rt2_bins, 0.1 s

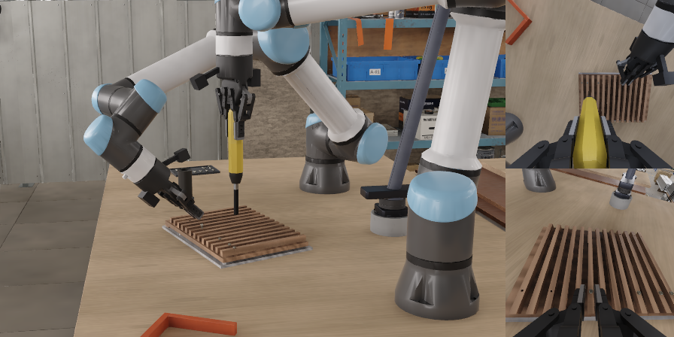R 480 9 79, -70 -17 -69, -35 93 12, 12. L 393 119 287, 0 0 -100, 36 -93 0, 29. Camera 569 1569 539, -14 -96 -23, -99 15 0

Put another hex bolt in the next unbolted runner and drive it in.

0 131 116 131 123 123 123 218 139 115 124 128 129 128 197
